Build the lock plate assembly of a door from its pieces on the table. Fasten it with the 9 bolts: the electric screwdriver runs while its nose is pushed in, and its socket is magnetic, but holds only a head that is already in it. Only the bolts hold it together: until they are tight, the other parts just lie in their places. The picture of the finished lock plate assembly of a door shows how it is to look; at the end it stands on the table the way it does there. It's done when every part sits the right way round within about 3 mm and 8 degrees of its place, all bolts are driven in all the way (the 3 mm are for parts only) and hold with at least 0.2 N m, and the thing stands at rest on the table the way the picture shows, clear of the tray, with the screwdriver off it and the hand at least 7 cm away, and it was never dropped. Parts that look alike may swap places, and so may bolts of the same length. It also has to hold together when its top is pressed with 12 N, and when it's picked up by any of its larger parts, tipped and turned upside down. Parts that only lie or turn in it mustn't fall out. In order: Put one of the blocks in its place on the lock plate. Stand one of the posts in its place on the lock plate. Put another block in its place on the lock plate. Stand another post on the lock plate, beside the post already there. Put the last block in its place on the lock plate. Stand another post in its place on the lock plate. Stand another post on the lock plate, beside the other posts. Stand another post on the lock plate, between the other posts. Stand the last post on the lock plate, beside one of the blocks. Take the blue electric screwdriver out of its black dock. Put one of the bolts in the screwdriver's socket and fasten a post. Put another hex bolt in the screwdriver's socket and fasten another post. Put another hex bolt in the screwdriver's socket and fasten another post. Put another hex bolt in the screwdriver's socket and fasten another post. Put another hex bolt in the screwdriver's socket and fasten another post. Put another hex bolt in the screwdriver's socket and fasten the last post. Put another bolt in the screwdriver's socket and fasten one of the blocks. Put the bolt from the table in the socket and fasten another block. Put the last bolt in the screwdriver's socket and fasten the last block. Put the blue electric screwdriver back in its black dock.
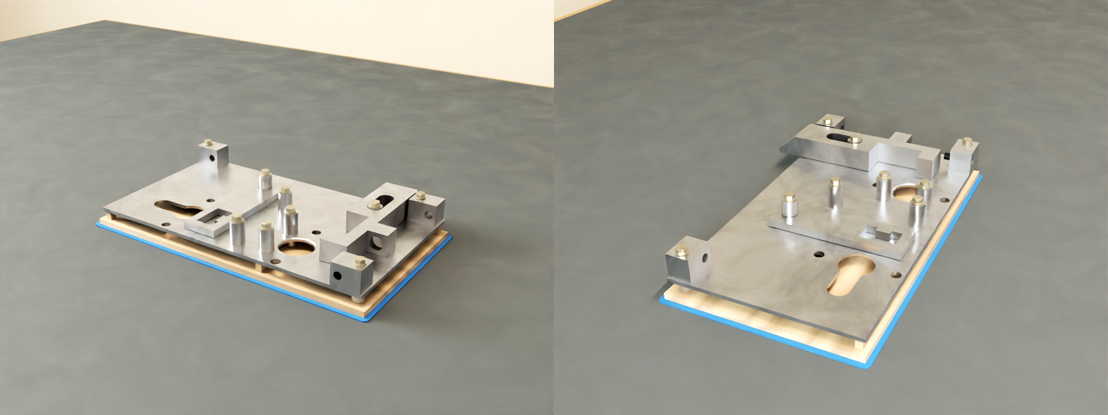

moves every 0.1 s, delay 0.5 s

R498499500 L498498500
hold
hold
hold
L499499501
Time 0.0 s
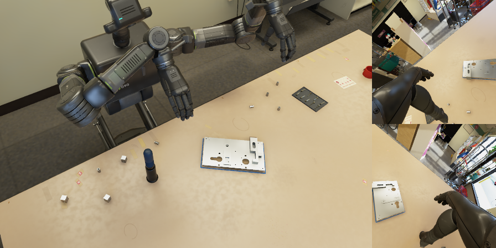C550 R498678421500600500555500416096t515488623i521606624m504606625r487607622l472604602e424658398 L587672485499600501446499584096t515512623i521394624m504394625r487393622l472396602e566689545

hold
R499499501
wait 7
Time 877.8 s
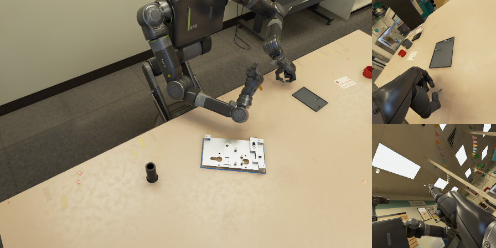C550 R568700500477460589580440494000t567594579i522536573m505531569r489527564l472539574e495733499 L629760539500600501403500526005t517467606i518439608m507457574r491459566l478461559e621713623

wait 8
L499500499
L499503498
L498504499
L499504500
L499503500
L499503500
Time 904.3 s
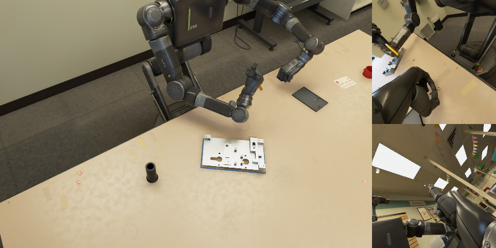C550 R568700500477460589580440494000t567594579i522536573m505531569r489527564l472539574e495733499 L629758539500600500593500538000t518462607i520448608m506457569r490459561l479460555e627708616

hold
hold
hold
Li500502499
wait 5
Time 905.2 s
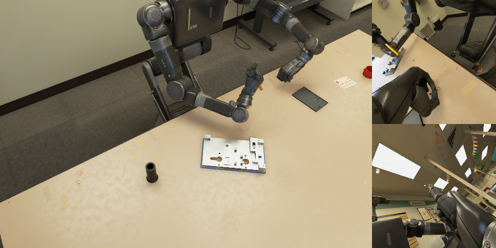C550 R568700500477460589580440494000t567594579i522536573m505531569r489527564l472539574e495733499 L629758539500600500593500538000t518462607i520448608m506457569r490459561l479460555e627708616

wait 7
L498499500501500500500
R499498500501502500500 L495496496503497500500
R499497500502505501500 L491493490505494501500
R500497500503506502500 L486490485507490503500
R501497501503506503500 L482488482509487505500
R501497501503506503500 L482488482510486505500
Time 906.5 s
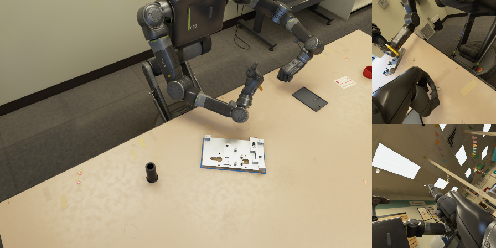C550 R568700500477460589580440494000t567594579i522536573m505531569r489527564l472539574e495733499 L629758539500600500593500538000t518462607i519448608m506457569r490459561l479460555e627708616

R501497501503507502500 L483490482511486506500
R500498500502505501500 L484493484510485507500
L486494486509485507500
L487495487509485507500
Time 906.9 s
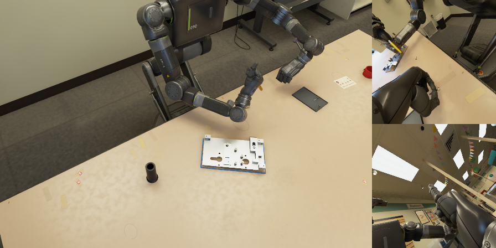C550 R569699500482457589580442488000t567594579i522536573m505531569r489527564l472539574e493735500 L626756536498600507589499545000t518462607i519448608m506457569r490459561l479460555e627709612

L488495488508486507500
L487496488508486508500
L488496490508485509500
L489497490507485509500
